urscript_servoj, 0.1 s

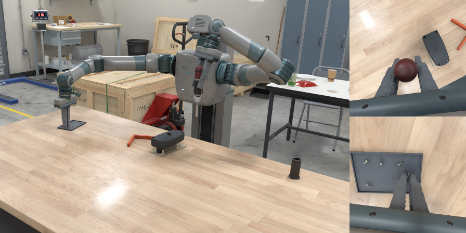R joints 88 56 -94 80 -92 84 -75, 661 -485 15, 1 -4 -100, 99 16 0, 8. L joints 110 55 -69 114 -77 104 -137, 542 283 354, 33 -12 -94, -35 -94 0, 33. Torso joints 568. Camera 1917 1129 730, -78 -54 -31, -58 81 3
servoj([1.5348, 0.9814, -1.6411, 1.3895, -1.6144, 1.4747, -1.3160]) # right
rq_move(240) # right
servoj([1.9183, 0.9617, -1.1971, 1.9914, -1.3418, 1.8105, -2.3973]) # left
rq_move(189) # left
set_torso([0.568])

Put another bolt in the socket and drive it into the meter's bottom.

servoj([1.5302, 0.9821, -1.6370, 1.3903, -1.6162, 1.4738, -1.3159]) # right
rq_move(237) # right
servoj([1.9202, 0.9611, -1.1963, 1.9907, -1.3407, 1.8121, -2.3972]) # left
rq_move(224) # left
